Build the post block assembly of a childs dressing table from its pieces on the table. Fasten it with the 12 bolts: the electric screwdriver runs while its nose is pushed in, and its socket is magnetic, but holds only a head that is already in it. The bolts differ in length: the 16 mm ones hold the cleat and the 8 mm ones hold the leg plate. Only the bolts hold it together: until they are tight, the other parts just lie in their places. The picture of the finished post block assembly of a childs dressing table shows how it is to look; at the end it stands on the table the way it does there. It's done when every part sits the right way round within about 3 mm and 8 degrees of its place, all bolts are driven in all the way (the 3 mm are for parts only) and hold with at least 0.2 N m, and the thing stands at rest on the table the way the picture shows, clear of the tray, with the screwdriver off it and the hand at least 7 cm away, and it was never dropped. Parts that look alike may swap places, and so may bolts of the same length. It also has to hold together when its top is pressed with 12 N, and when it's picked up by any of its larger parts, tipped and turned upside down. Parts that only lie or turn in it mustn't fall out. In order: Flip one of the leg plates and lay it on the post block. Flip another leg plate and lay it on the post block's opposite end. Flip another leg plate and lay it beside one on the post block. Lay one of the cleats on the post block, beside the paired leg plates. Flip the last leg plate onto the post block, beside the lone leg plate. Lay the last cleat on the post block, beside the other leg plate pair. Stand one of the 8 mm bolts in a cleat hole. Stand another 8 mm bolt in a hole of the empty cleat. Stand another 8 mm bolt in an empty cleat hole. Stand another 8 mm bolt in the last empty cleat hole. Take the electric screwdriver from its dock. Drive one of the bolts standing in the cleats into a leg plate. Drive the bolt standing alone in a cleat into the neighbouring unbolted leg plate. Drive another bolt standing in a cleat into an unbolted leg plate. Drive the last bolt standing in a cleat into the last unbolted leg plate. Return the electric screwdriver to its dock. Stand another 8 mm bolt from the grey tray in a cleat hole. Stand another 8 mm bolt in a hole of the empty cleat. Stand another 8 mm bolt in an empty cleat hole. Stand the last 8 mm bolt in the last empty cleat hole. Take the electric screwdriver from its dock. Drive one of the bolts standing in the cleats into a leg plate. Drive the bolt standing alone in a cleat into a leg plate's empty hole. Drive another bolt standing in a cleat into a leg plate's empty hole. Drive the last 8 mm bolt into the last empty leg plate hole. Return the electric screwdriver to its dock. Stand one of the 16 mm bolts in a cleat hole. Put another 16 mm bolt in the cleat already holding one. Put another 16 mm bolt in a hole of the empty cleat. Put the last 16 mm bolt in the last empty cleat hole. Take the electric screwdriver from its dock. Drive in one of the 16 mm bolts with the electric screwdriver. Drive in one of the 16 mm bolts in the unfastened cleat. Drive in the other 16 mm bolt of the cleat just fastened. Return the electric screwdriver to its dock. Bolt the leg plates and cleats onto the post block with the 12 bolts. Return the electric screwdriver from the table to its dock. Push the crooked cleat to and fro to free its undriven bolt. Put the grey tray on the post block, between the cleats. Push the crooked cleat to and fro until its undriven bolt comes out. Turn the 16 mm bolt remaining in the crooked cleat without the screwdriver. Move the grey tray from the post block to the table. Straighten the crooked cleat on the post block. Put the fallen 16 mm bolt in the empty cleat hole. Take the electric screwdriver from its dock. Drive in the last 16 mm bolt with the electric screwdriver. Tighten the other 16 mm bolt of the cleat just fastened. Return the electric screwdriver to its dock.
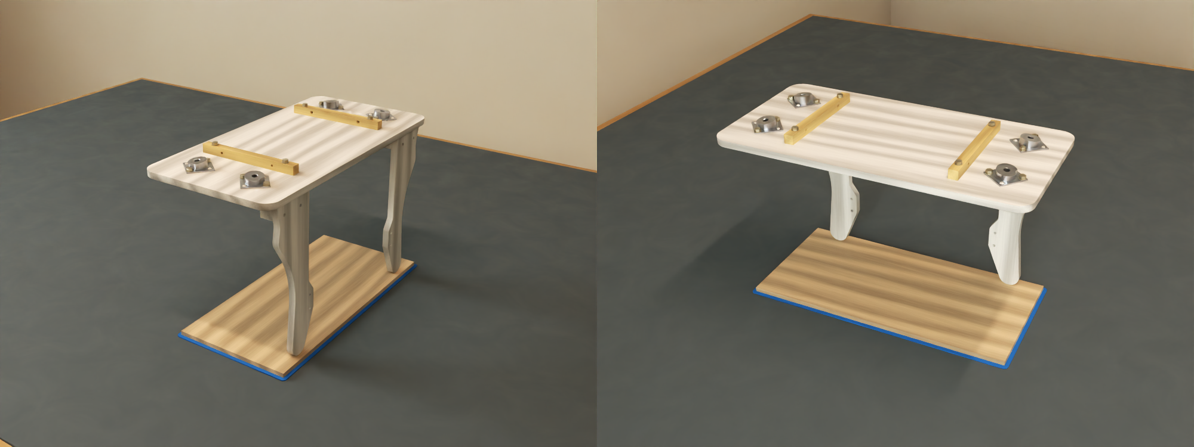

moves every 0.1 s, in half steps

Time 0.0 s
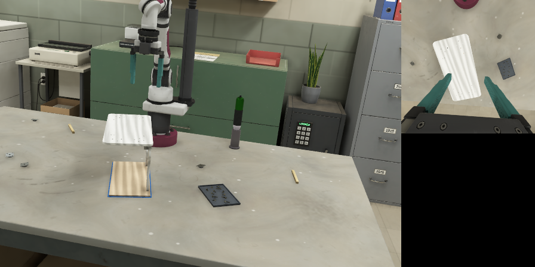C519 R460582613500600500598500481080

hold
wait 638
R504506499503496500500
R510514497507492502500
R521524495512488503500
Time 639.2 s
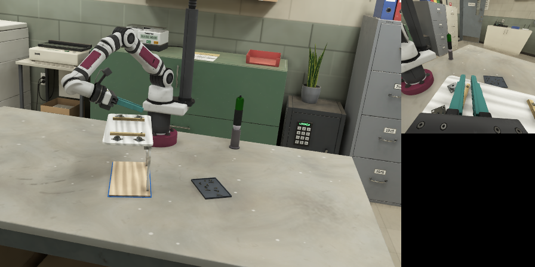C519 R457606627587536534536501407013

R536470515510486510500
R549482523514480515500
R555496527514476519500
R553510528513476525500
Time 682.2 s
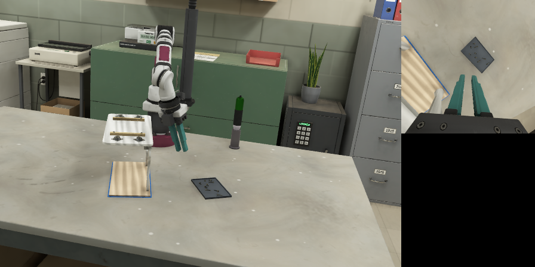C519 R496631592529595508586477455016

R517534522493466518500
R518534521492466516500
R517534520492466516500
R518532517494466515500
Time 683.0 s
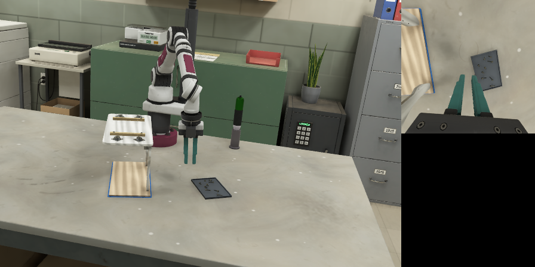C519 R503645600505600505600495504016

R518528517493464510500
R518526514493464510500
R521524515494466509500
R521524515494464509500
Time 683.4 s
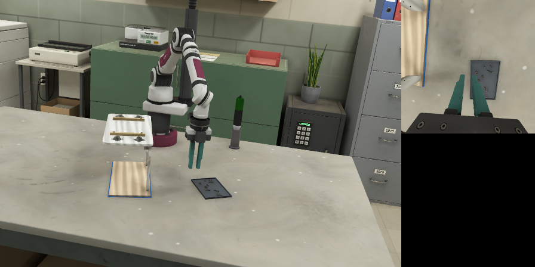C519 R507650603497600501595503530016

R521526515494464509500
R519526516494466509500
R517528512495474506500
R514528509497480502500
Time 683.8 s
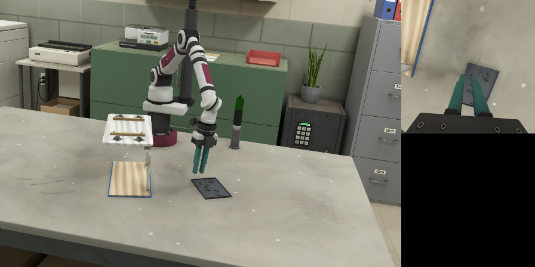C519 R511655605491600496587509549016

R510526503498488501500
R506520501
R501512502500498500500
hold
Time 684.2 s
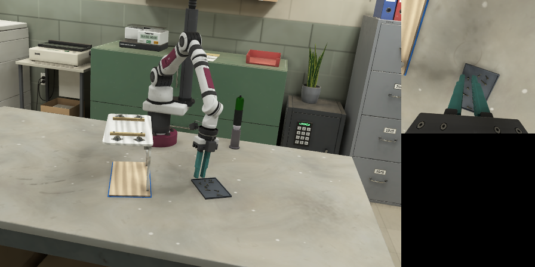C519 R512659606491599495584510554016

R500500500
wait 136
R500500500500500500496
R500504500
R502508499
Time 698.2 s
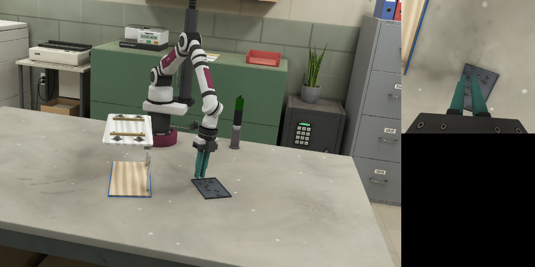C519 R512660606491599495584510554012

R502514496
R502518496
R500518497
R500516497
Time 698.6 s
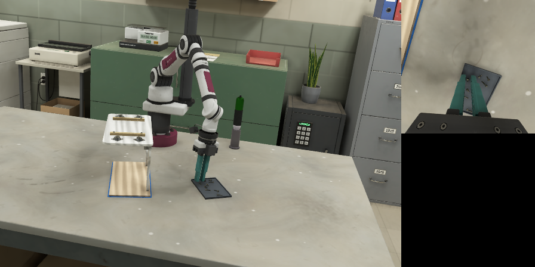C519 R512663605491599495584510554012

R499512498
R499508498
R500504500
hold
R500502500500500500488
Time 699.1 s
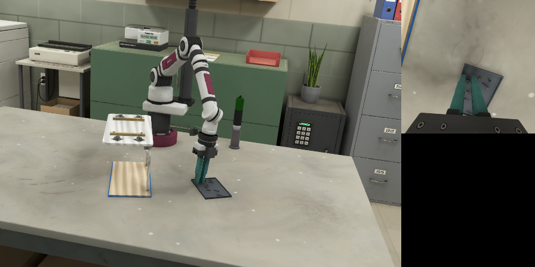C519 R512665605491599495584510554012

hold
hold
hold
hold
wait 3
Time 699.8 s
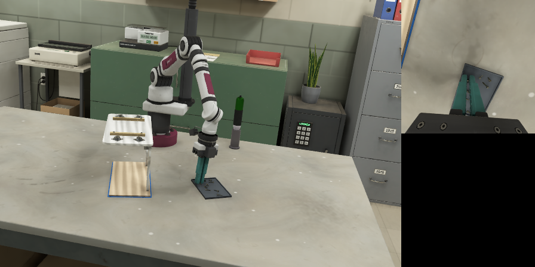C519 R512664605491599495584510554006

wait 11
R501498502
R500488500
R497470500500496503500
R492452499499490506500
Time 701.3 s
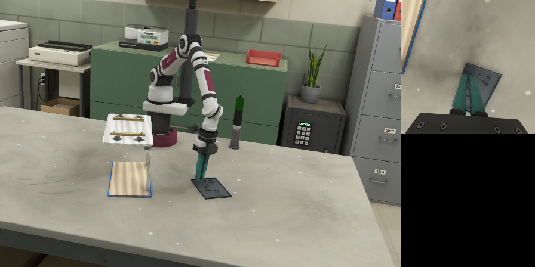C519 R512660605490599494582511555006

R486434495498484511500
R477420489498478517500
R469410485498474521500
R461406484498472524500
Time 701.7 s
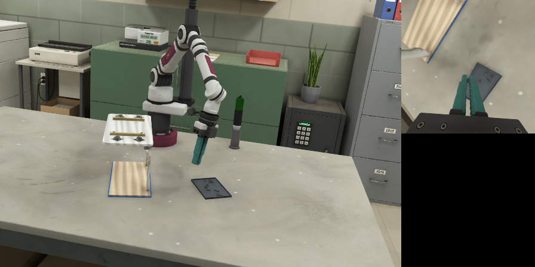C519 R507643602481598490570521568006

R454402485497472527500
R448402484498474531500
R440408487501478534500
R433416490502482536500
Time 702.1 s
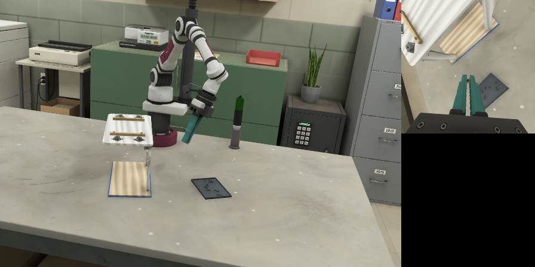C519 R495623600463592484551534579006

R424426499506486538500
R421438504510492537500
R416450510515496536500
R413462517517498537500
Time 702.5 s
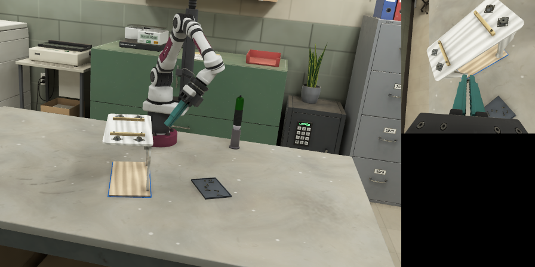C519 R481612600445583486539539583006

R415470523520500537500
R419478528523504535500
R421484534525506534500
R423486537525508531500
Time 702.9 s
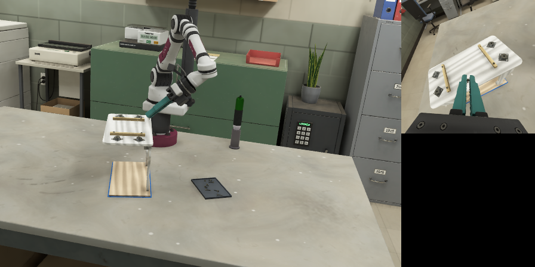C519 R462606606425566501531534589006

R426490538527508530500
R429494538529508529500
R431496538529510529500
R436498538529510526500
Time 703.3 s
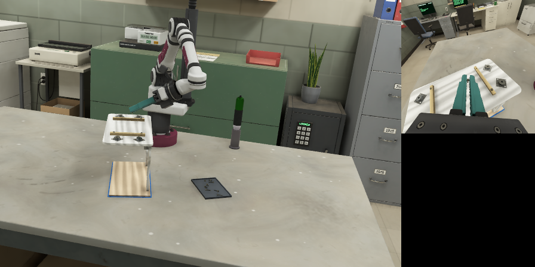C519 R447605614415549517531522593006

R440498537531510525500
R443500535529510523500
R453508530524510519500
R465516523519508516500
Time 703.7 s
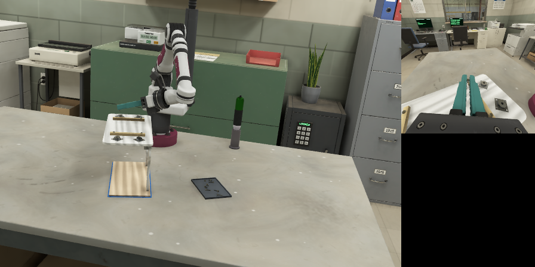C519 R437605620410533530535510593006

R478522517513506510500
R487524510508504504500
R495520504
R500514503
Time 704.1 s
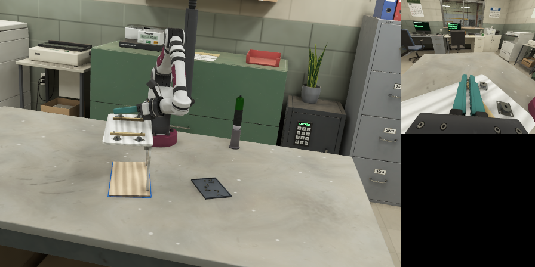C519 R434610622410527535537506593006

R501508502500500500500
hold
R500500500
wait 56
R500502503498500501500
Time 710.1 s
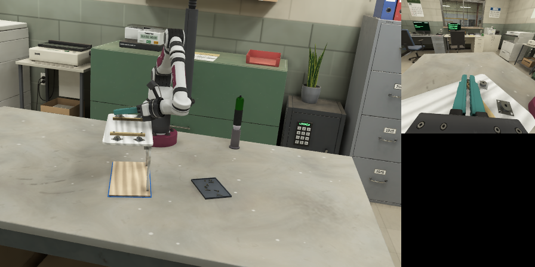C519 R434611622410527535537506593006

R500504503
R498506504497500500500
R498508504497502500500
R500508503
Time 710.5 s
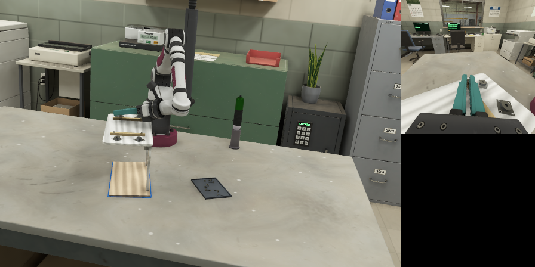C519 R434612623410527534538508592006

R501506502
hold
R501506502
hold
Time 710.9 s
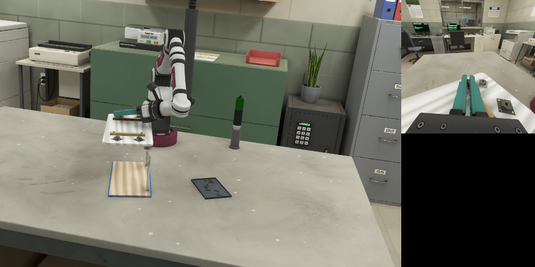C519 R434612623410526535538508592006

hold
hold
hold
hold
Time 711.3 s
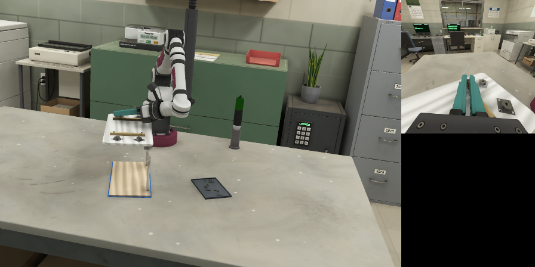C519 R434612623410526535538508592006

hold
hold
hold
hold
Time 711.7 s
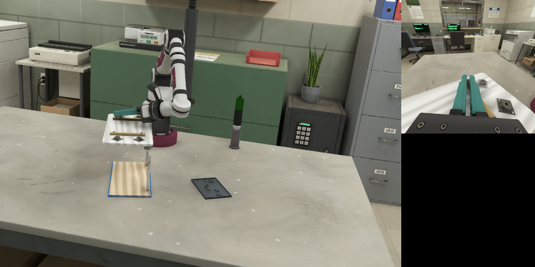C519 R434612623410526535538508592006

R502506499
hold
R500504497
hold
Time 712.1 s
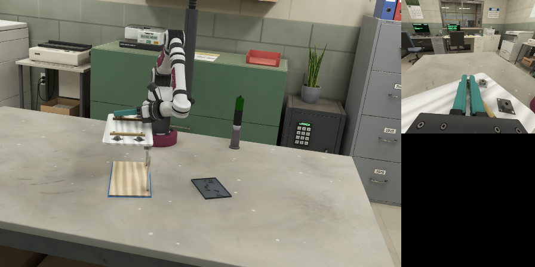C519 R434612623410526535538508592006

R502504499
R503504500499498498500
R504504502
R502502503
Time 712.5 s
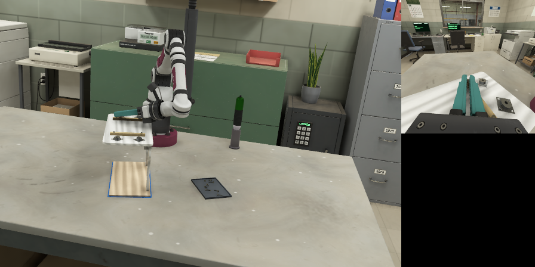C519 R434613623410527534537508592006

R500500503
R496500501
hold
R498500497
